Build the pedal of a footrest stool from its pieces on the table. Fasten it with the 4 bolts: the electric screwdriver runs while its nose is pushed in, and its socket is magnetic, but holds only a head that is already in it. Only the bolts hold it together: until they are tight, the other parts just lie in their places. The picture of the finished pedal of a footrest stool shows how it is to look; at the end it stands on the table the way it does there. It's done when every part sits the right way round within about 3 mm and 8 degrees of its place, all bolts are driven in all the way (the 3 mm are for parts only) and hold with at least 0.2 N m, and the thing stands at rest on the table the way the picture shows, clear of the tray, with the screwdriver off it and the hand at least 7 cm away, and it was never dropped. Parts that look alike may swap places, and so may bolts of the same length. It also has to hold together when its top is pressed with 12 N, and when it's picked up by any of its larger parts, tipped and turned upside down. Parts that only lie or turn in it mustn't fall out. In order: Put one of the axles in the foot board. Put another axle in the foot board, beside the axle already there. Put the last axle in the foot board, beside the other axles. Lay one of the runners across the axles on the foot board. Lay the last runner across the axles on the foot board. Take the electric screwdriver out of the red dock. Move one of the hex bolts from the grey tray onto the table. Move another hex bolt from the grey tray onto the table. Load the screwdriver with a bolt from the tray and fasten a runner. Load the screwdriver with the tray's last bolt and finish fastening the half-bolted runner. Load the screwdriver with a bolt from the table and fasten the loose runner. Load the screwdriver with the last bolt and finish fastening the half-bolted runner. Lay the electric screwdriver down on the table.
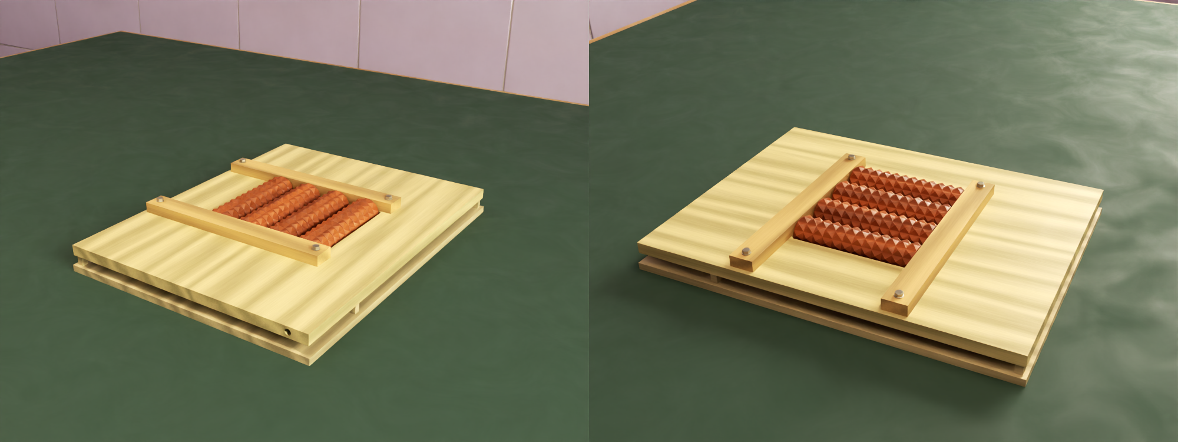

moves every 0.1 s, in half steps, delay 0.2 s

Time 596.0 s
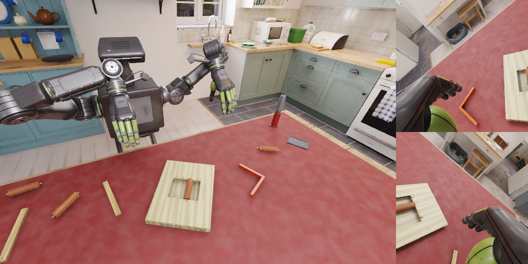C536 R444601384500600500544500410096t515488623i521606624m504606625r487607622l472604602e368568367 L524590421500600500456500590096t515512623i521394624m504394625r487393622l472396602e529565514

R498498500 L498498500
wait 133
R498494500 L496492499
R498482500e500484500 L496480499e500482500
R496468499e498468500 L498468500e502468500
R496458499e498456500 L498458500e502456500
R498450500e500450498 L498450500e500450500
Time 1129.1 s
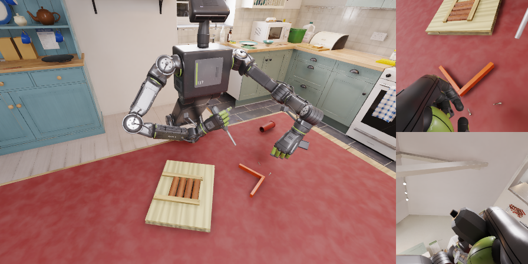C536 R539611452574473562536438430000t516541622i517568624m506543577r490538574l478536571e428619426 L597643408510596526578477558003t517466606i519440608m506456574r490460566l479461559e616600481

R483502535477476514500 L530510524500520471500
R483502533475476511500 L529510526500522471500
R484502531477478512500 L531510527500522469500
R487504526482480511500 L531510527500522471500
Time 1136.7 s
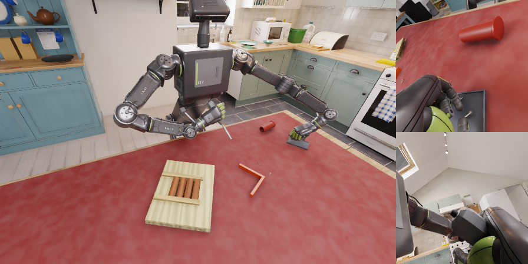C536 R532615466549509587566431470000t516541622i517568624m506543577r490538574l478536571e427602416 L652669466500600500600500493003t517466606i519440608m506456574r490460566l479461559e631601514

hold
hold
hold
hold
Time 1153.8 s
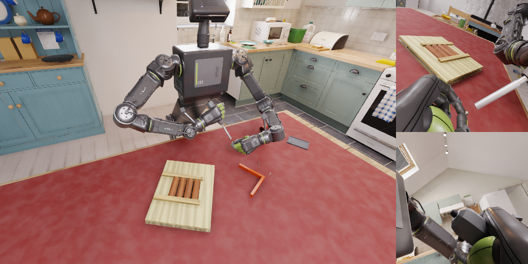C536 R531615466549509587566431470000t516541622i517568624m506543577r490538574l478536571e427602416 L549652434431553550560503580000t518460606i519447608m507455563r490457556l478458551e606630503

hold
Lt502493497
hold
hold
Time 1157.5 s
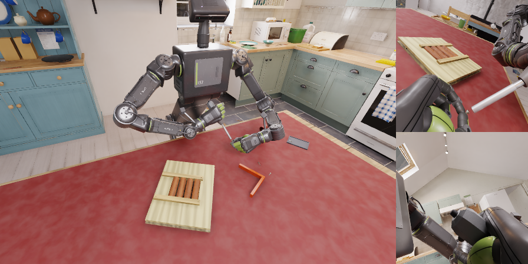C536 R531615466549509587566431470000t516541622i517568624m506543577r490538574l478536571e427602416 L548650434431553550560503580000t519460606i519447607m507455563r490457556l478458551e606629503

L499496504
L499496504
L497496505
hold
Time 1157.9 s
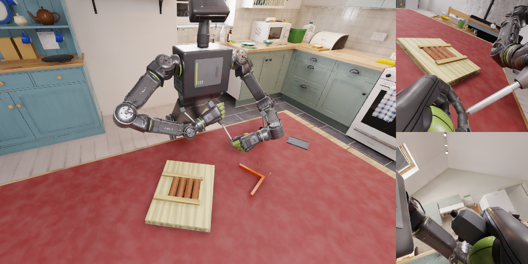C536 R531615466549509587566431470000t516541622i517568624m506543577r490538574l478536571e427602416 L547649435431553550560503580000t519460606i519447607m507455563r490457556l478458551e606629504

L496498501
L496496499
L498494498
hold
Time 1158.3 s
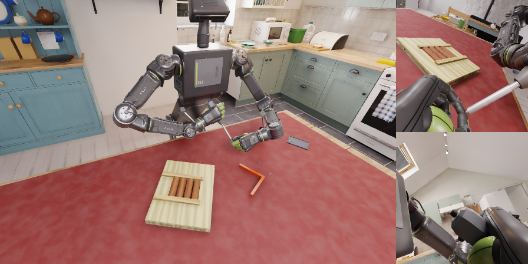C536 R531615466549510587566431470000t516541622i517568624m506543577r490538574l478536571e427602416 L547649435431553550560502580000t519460606i519447607m507455563r490457556l478458550e606630504

L500494500
hold
L502494502
L501496504
L499496506
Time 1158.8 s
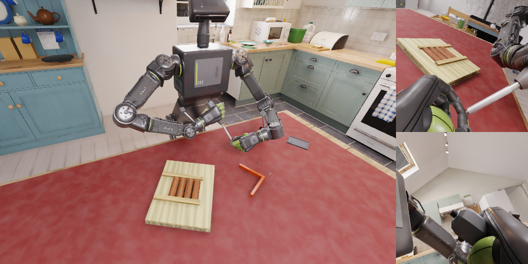C536 R531615466549510586566431471000t516541622i517568624m506543577r490538574l478536571e426602416 L547648434431553550560503580000t519460606i519447608m507455563r490457556l478458550e606629503

hold
L497498504
L495498503
hold
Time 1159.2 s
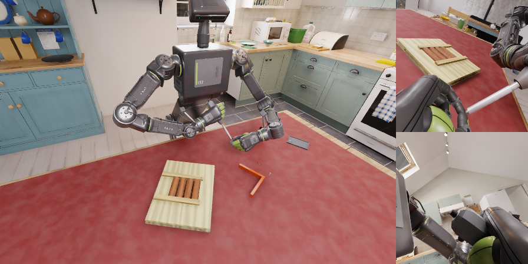C536 R531615466549510587566431471000t516541622i517568624m506543577r490538574l478536571e426602416 L547648435431553550560503580000t519460606i519447608m507455563r490457556l478458550e606629504

hold
L498496502
L496494501t501486491
L496492501
L493490503
L491488504
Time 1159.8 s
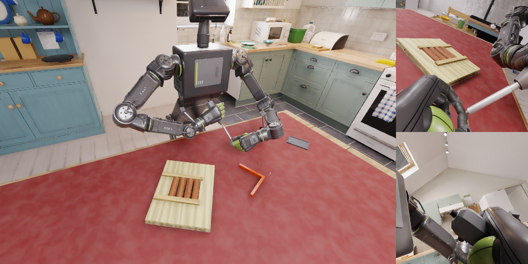C536 R531615466549510586566431471000t516541622i517568624m506543578r490538574l478536571e426602416 L547648435431553550560502580000t519460606i519447608m507455563r490457556l478458550e606629503

L491488506
L491488506
L491488506
L493492507
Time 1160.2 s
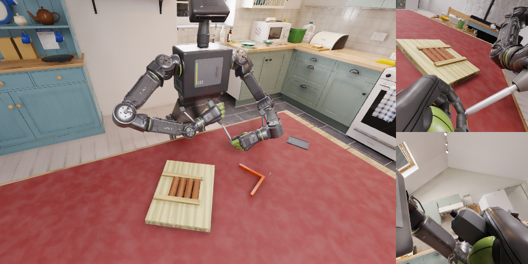C536 R531615466549511586566431471000t516541622i517568624m506543578r490538574l478536571e426602416 L546647435431553549560502580000t517459606i519447608m507455563r490457556l478458550e606629503

L493494505t504486491i503514490
hold
L493494503
hold
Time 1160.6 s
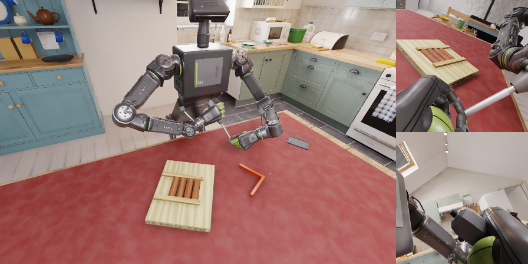C536 R531615466550511586566431471000t516541622i517568624m506543578r490538574l478536571e426602416 L545646435431553549560502580000t517459606i519447608m507455563r490457556l478458550e606630504

L495494503
L499498504
L501500504
L501500504
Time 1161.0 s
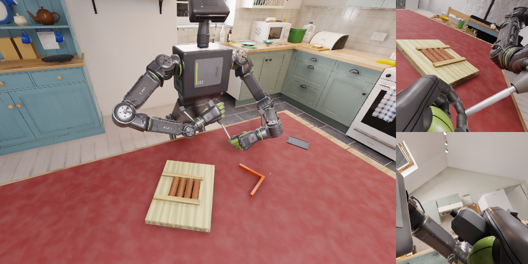C536 R531615466550511586566431470000t516541622i517568624m506543578r490538574l478536571e426602416 L545646435431553550560502580000t517459606i519448608m507455563r490457556l478458550e606630503

L501500504
hold
L499498504
hold
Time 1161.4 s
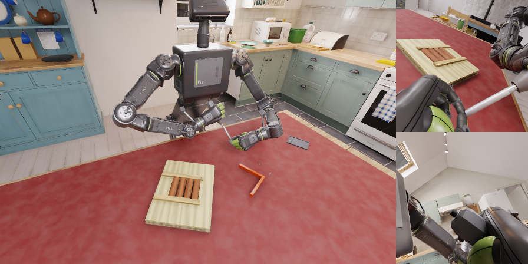C536 R531615466549511586566431470000t516541622i517568624m506543578r490538574l478536571e426602416 L546647435431553550560503580000t518459606i519448608m507455563r490457556l478458550e606630503

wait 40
Lt504486490
hold
hold
hold
hold
hold
hold
hold
hold
hold
hold
hold
hold
hold
hold
hold
hold
hold
hold
hold
hold
hold
hold
hold
hold
hold
hold
hold
hold
hold
hold
hold
hold
Lt503491495i502508495
Lt500498499i500502499
L498496502t500502500i500498500
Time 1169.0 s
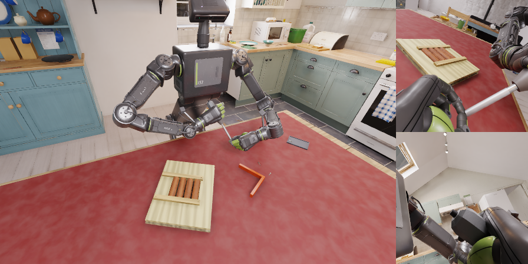C536 R531615466549510587566431470000t516541622i517568624m506543578r490538574l478536571e426602416 L546647435431553549560503580000t518459606i519448608m507455563r490457556l478458550e606630504

Lt499504500i499497500
Li499497500
Lt500502500
L499498504t500503500i499494500m500501503r500501502l500501501
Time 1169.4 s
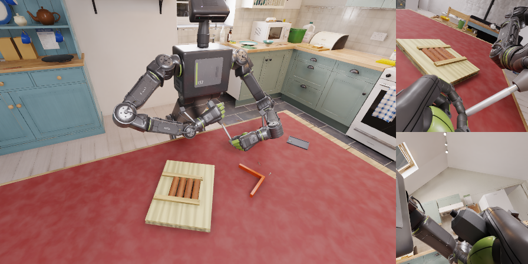C536 R531615466549510586566431470000t516541622i517568624m506543578r490538574l478536571e426602416 L546647435431553550560503580000t518461606i520447607m507455563r490457556l478458550e606630503

Li499494500m500500506r500503503l501502505
L502502500i499495500m500502507r500502506l501501504
L504506499i500499500m500500506r500501504l501501506
L507508497m500500505
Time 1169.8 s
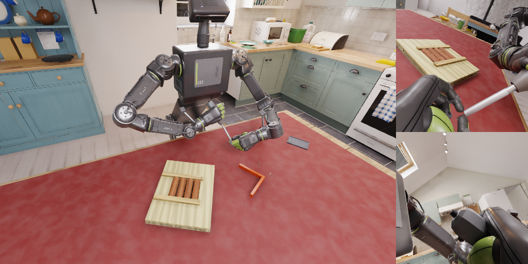C536 R531616466549510586566431470000t516541622i517568624m506543578r490538574l478536571e426602416 L546647435431553550560503580001t518465606i519441607m507456566r490458558l478459552e606630503

L509512496i500501500m500500502r500500502l500501504
L508514489m500500502r500500502l500500502
L502514480496496497500r500500502l500500501
R499496494500502502500 L493512466491490494500r500500502
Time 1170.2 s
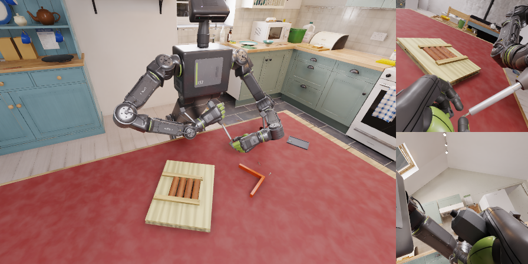C536 R531615466549509587566431470000t516541622i517568624m506543578r490538574l478536571e427602416 L547649434431553550560503580003t518466606i518440607m507457573r490459562l478461558e606630503

R495492475505506505500 L478508449487484491500r500500502
R491488451511512508500 L462504433484480489500r500500502
R489486433516516513500 L452504423480478486500
R489486424518520514500 L447506418476476485500
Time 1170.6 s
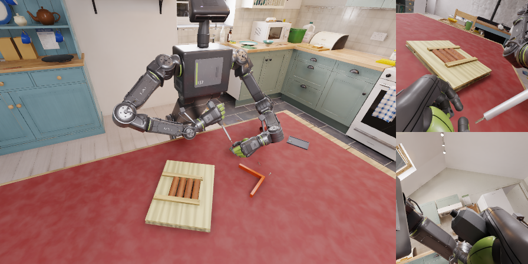C536 R531615464550508586567433467000t516541622i517568624m506543578r490538574l478536571e425601416 L546653426430558542554505584003t518466606i518440608m507457574r490460565l478461559e603630499

R488484418520522514500 L445506416476474485500
R488484418519522516500 L447506420476474487500
R488482416519522516500 L451504429478476487500
R490482416521522516500 L461502441482480488500
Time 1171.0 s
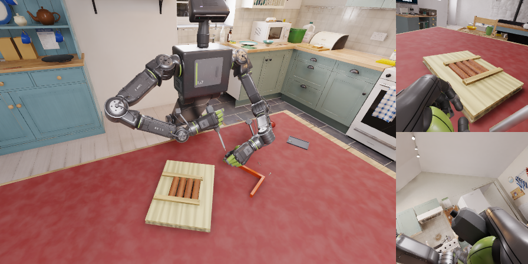C536 R529612446562502579567446449000t516541622i517568624m506543578r490538574l478536571e417596419 L535655406432570520540514591003t518466606i518440608m507457574r490460566l478461559e595631491

R488482416521522516500e476464507 L472498458487484491500
R489482414519522516500 L485498475493490496500
R490480416519522516500 L496498491496496499500
R492482419519522516500
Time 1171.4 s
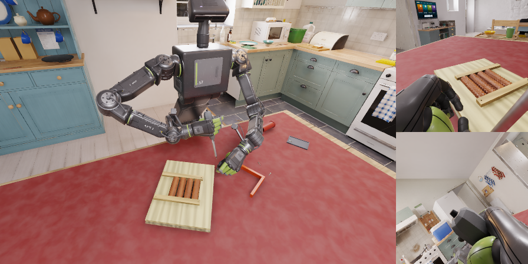C536 R527609426574497567562464430000t516541622i517568624m506543578r490538574l478536571e411589421 L526656392436577501528523593003t518466606i518440608m507457574r490460566l478461559e587631486

R490482416521522518500 L499498504
R489486420519520516500
R491496433516518513500
R494508448512514511500
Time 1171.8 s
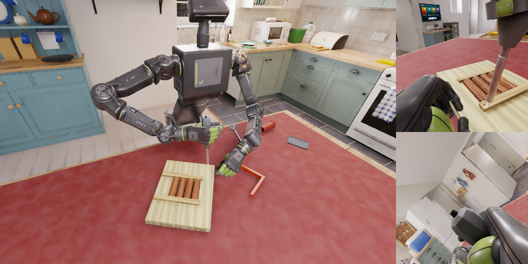C536 R525606407584497554553484417000t516541622i517568624m506543578r490538574l478536571e407584423 L525656390436577498527524593003t518466606i518440608m507457574r490460566l478461559e586631485

R498516467507510507500
R501522486503506507500
R501520496
R502512502
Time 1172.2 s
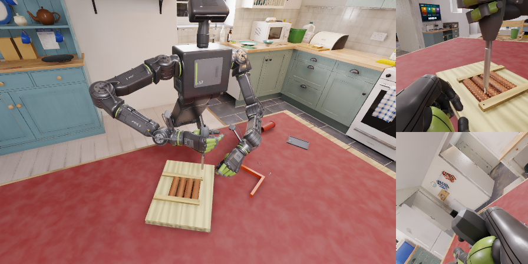C536 R523608394589498545545497411000t516541622i517568624m506543578r490538574l478536571e407583423 L525656390436577498527524593003t518466606i518440608m507457574r490460566l478461559e586632485

hold
hold
hold
hold
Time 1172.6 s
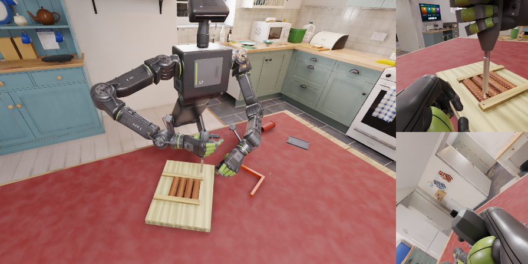C536 R523611393590499544544498410000t516541622i517568624m506543578r490538574l478536571e408584422 L525656391436577499527524593003t518466606i518440608m507457574r490460566l478461559e586632485

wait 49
R502500502t501508497i500495499
R504508503t501509497i500493499
R505510505t501513496i500490498
R503508505i501493498
R502506502
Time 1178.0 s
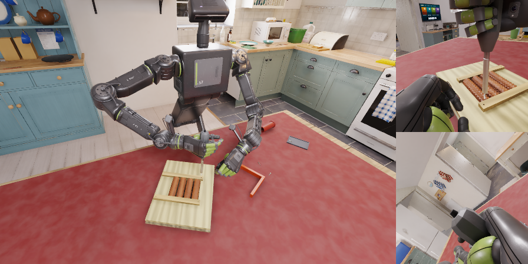C536 R523612393590499544544498410000t516545620i517564623m506543578r490538574l478536571e408584422 L525656391436577499527524593003t518466606i518440608m507457574r490460566l478461559e586632485

R502506502r500502492
R501504504
R502504502
R500502502
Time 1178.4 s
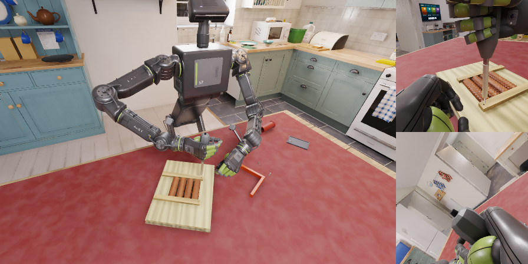C536 R524615393590499544544498410000t516547620i517559622m506543578r490538574l478536571e409586422 L525656391436577499527524593003t518466606i518440608m507457574r490460566l478461559e586632485

R500500502
hold
R500498502
hold
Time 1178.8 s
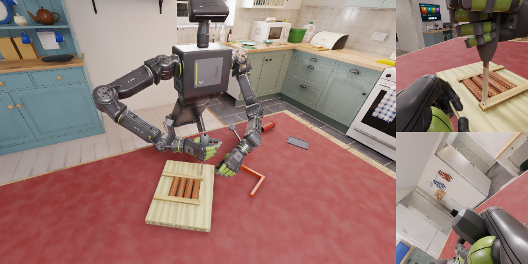C536 R524616393590499544544498410000t516547620i517559622m506543578r490538574l478535571e409586422 L525656391436577499527524593003t518466606i518440608m507457574r490460566l478461559e586632485

R500500502
R500502502
R502502502
hold
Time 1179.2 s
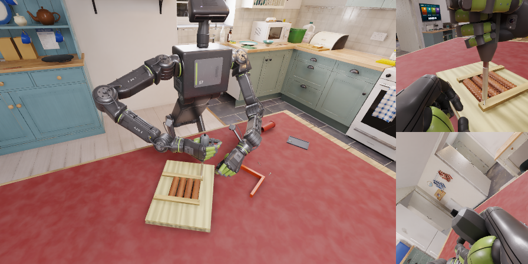C536 R523616393590499544544498410000t516547620i517559622m506543578r490538574l478535571e409586422 L525656391436577498527524593003t518466606i518440608m507457574r490460566l478461559e586632485

hold
R500502502500500500500
hold
hold
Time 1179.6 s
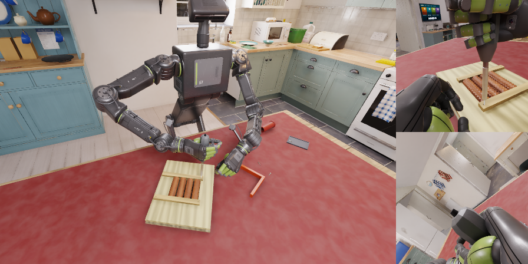C536 R524616393590499544544498410000t516547620i517559622m506543578r490538574l478536571e409586422 L525656391436577498527524593003t518466606i518440608m507457574r490460566l478461559e586632485

hold
hold
hold
hold
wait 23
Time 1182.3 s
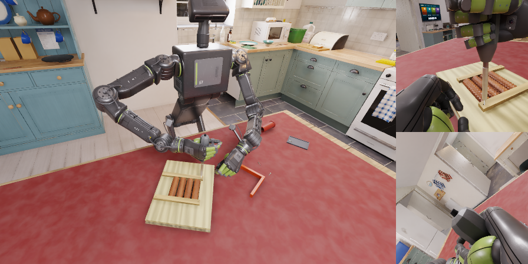C536 R524616393590499544544498410000t516547620i517559622m506543578r490538574l478535571e409586422 L525656391436577498527524593003t518466606i518440608m507457574r490460566l478461559e586632485

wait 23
R500498502
R500492502
R500488502
hold
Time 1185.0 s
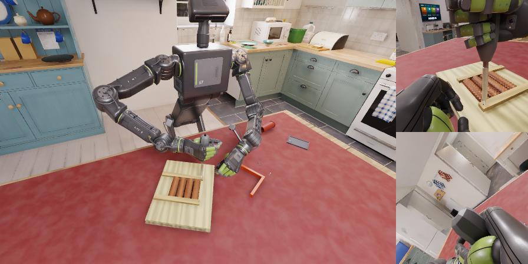C536 R524616393590499544544498410000t516547620i517559622m506543578r490538574l478536571e409586422 L525656391436577499527524593003t518466606i518440608m507457574r490460566l478461559e586632485

R502492502
hold
R504498503
hold
R502498502
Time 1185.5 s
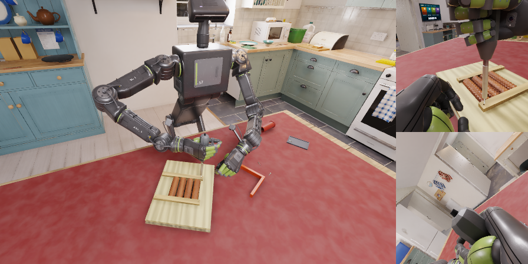C536 R523615392590498544544498410000t516547620i517559622m506543578r490538574l478536571e409586422 L525656391436577499527524593003t518466606i518440608m507457574r490460566l478461559e586632485

R500500502
hold
R501500504
hold
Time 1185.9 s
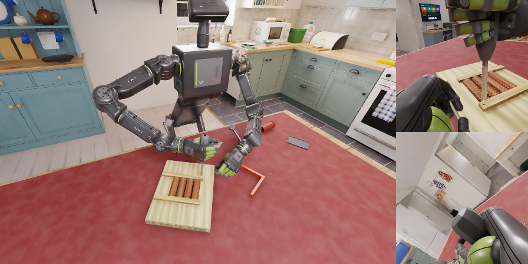C536 R524615392590498544544498410000t516547620i517559622m506543578r490538574l478536571e409586422 L525656390436577499527524593003t518466606i518440608m507457574r490460566l478461559e586632485

R502500502
hold
hold
hold
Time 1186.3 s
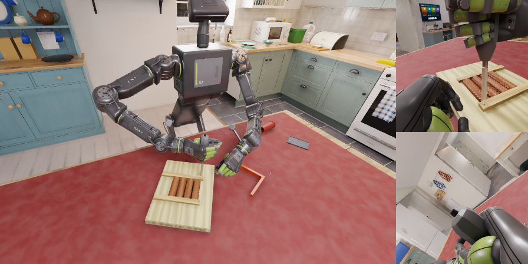C536 R524616392590499544544497410000t516547620i517559622m506543578r490538574l478536571e409586421 L525656391436577498527524593003t518466606i518440608m507457574r490460566l478461559e586632485

hold
hold
hold
hold
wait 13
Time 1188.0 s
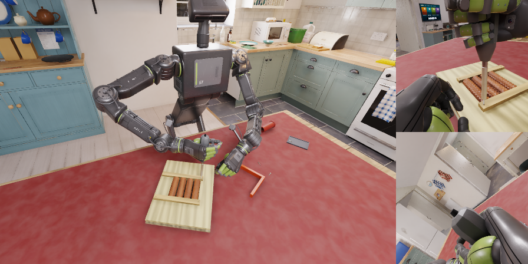C536 R524616392590499544544498410000t516548620i517559622m506543578r490538574l478536571e409586421 L525656391436577498527524593003t518466606i518440608m507457574r490460566l478461559e586632485

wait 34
R502492502
R501490504
R501490504
hold
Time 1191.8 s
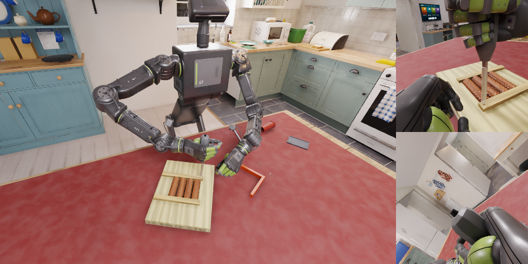C536 R524616392590499544544498410000t516548620i517559622m506543578r490538574l478536571e409586421 L525656391436577499527524593003t518466606i518440608m507457574r490460566l478461559e586632485

hold
R501496504
R499498504
R499498504
R499498504
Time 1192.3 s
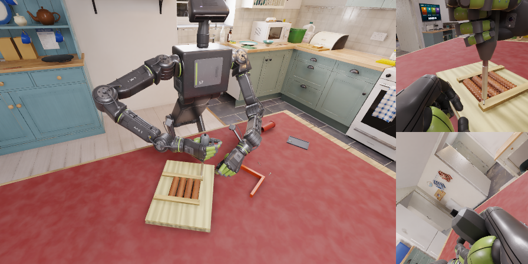C536 R524615392590498544544498410000t516548620i517559622m506543578r490538574l478536571e409586422 L525656391436577499527524593003t518466606i518440608m507457574r490460566l478461559e586632485

R500498502
R502498500
R504496501
R505496503
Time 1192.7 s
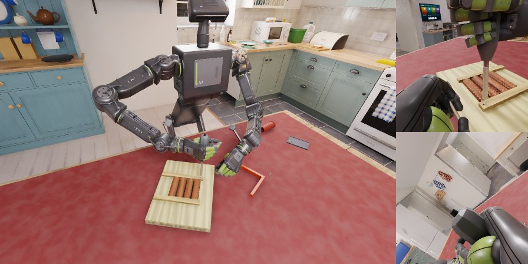C536 R523616392590498544544498410000t516548620i517559622m506543578r490538574l478536571e409586422 L525656391436577499527524593003t518466606i518440608m507457574r490460566l478461559e586632485

R505498505
R503498507
R499498506
hold
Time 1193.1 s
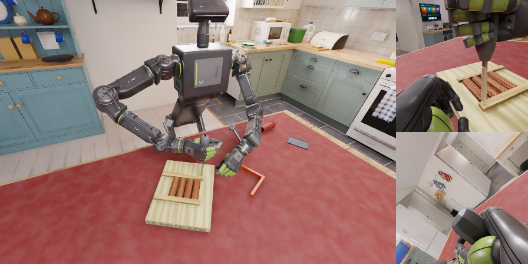C536 R524616392590498544544498410000t516548620i517560622m506543578r490538574l478535571e410586421 L525656390436577499527524593003t518466606i518440608m507457574r490460566l478461559e586632485

hold
hold
R502498502
hold
R502496502
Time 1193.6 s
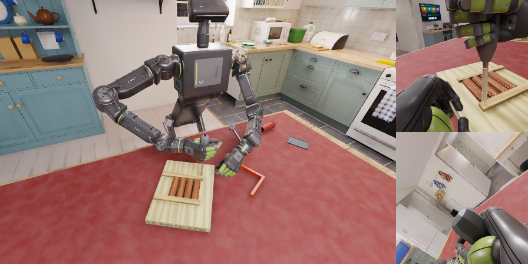C536 R524616393590498544544498410000t516548620i517560622m506543578r490538574l478536571e409586422 L525656390436577499527524593003t518466606i518440608m507457574r490460566l478461559e586632485

R502496502
hold
hold
hold
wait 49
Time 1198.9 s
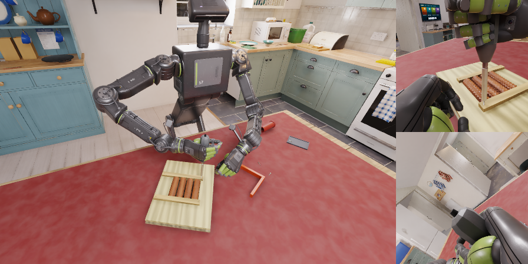C536 R524616392590498544544498410000t516548620i517560622m506543578r490538574l478536571e410586421 L525656391436577499527524593003t518466606i518440608m507457574r490460566l478461559e586632485

hold
R502498502
R502500502
R499500504
R499500504
R501500504
R501500504
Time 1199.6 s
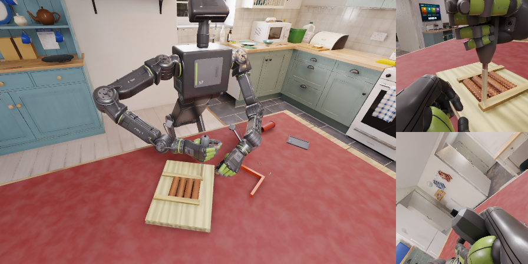C536 R524617392590498544544498410000t516548620i517560622m506543578r490538574l478536571e410587421 L525656390436577499527524593003t518466606i518440608m507457574r490460566l478461559e586632485

hold
R500498502
hold
hold
hold
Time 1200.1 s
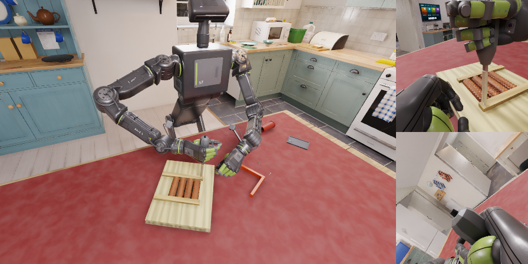C536 R523617392590498544544498410000t516548620i517560622m506543578r490538574l478536571e410587421 L525656391436577499527524593003t518466606i518440608m507457574r490460566l478461559e586632485

hold
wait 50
R501500504
R501506504
R504510503
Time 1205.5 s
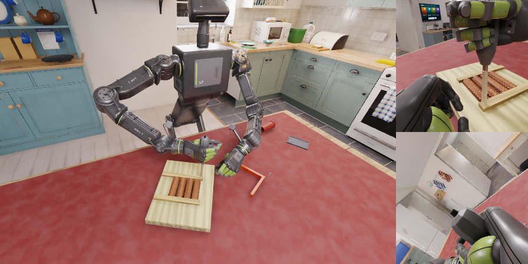C536 R523618392590498544544498410000t516548620i517560622m506543578r490538574l478536571e410587421 L525656391436577499527524593003t518466606i518440608m507457574r490460566l478461559e586632485

R504514503
R502514502
R502512502
hold
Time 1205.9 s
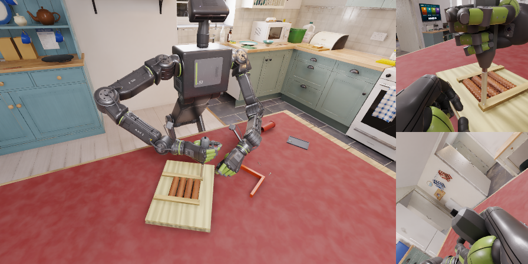C536 R524619393590499544544497410000t516548620i517560622m506543578r490538574l478535571e410588421 L525656391436577498527524593003t518466606i518440608m507457574r490460566l478461559e586632485

R502508502
R502510502
hold
R499510504
